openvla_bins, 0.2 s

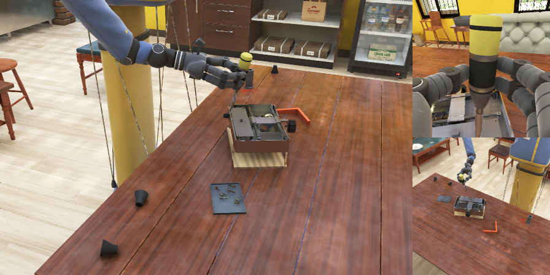R 104 -202 1274, 98 21 8, -7 61 -79, 31, tips 0 -26 176, 15 28 178, -15 28 177. Base. Camera 757, 1 -87 -48

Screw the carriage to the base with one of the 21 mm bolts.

150 135 126 114 128 105 27 128 128 128 128 128 128 128 128 128 128 128 128
